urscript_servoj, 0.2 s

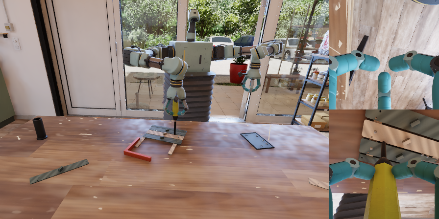R joints 94 41 -97 91 -118 103 -28, 533 -239 131, -3 2 -100, -70 -71 1, 25, tips 0 -21 132, 18 9 132, -18 10 132. L joints 110 64 -107 130 -115 102 -120, 368 296 173, 0 0 -100, -88 -47 0, 15, tips 0 15 132, 13 -8 133, -14 -8 133. Torso joints 312. Base. Camera 1359 -481 511, -90 20 -38, 21 98 2
servoj([1.6328, 0.7191, -1.6941, 1.5860, -2.0555, 1.8038, -0.4937]) # right
rq_move(210) # right
set_thumb([0.000, -0.021, 0.132]) # right
set_index([0.018, 0.009, 0.132]) # right
set_middle([-0.018, 0.010, 0.132]) # right
servoj([1.9132, 1.1206, -1.8654, 2.2707, -2.0073, 1.7870, -2.0875]) # left
rq_move(228) # left
set_thumb([0.000, 0.015, 0.132]) # left
set_index([0.013, -0.008, 0.133]) # left
set_middle([-0.014, -0.008, 0.133]) # left
set_torso([0.312])
set_base([0.000, 0.000, 0.0000])

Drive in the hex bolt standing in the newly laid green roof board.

servoj([1.6268, 0.7184, -1.6967, 1.5833, -2.0569, 1.8011, -0.4927]) # right
rq_move(237) # right
set_thumb([0.000, -0.011, 0.125]) # right
set_index([0.006, -0.001, 0.124]) # right
set_middle([-0.007, 0.003, 0.124]) # right
servoj([1.9132, 1.1197, -1.8654, 2.2696, -2.0069, 1.7872, -2.0878]) # left
set_base([0.000, 0.000, 0.0001])
